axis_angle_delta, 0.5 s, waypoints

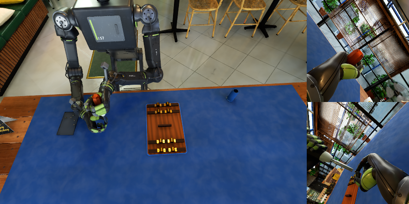R 537 -6 125, 7 100 6, 100 -7 0, 0, tips 18 39 106, 19 52 108, 7 45 63, -10 42 57, -22 41 52. L 569 -44 315, 66 -74 14, -74 -67 -6, 0, tips 35 -64 102, 20 -37 68, 5 -36 68, -9 -32 64, -21 -30 62. Base. Camera 860 225 824, -53 0 -85, 4 100 -2

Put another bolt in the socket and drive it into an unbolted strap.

right position: 0.0 0.0 0.0; thumb: 0.2 0.4 -0.2; index: 0.1 -0.4 -0.2; middle: 0.0 0.0 0.0; ring: -0.1 0.0 0.0; little: 0.0 0.0 0.0
left position: 0.0 0.1 -0.5; rotation: 0.45 0.89 0.08 0.1; thumb: -0.1 -0.2 -0.1; index: 0.1 -0.9 -1.1; middle: -0.1 -1.0 -1.0; ring: -0.2 -1.1 -1.1; little: 0.0 -1.1 -1.6
base: 0.0 0.0 0.0
